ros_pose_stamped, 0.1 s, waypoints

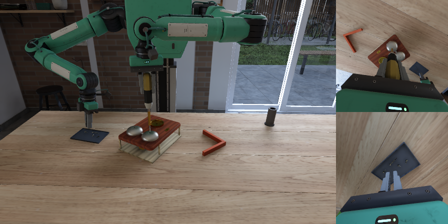R 420 -317 53, 11 -10 -99, 72 69 1, 9. L 551 -13 275, -1 0 -100, 21 -98 0, 28. Base. Camera 1284 92 537, -90 -4 -43, -4 100 -1
right_pose: {position: {x: 0.4205, y: -0.3174, z: 0.0534}, orientation: {x: 0.390, y: 0.918, z: -0.025, w: 0.069}}
right_gripper: {position: 0.0092}
left_pose: {position: {x: 0.5514, y: -0.0131, z: 0.2752}, orientation: {x: -0.995, y: -0.103, z: 0.005, w: 0.001}}
left_gripper: {position: 0.0284}
base: {forward: 0.0000, left: 0.0000, turn_left: 0.000}

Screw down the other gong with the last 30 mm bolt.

right_pose: {position: {x: 0.4179, y: -0.3103, z: 0.0534}, orientation: {x: 0.522, y: 0.851, z: -0.022, w: 0.046}}
right_gripper: {position: 0.0096}
left_pose: {position: {x: 0.5517, y: -0.0135, z: 0.2758}, orientation: {x: -0.995, y: -0.104, z: 0.010, w: -0.001}}
left_gripper: {position: 0.0000}
base: {forward: 0.0000, left: -0.0002, turn_left: 0.000}
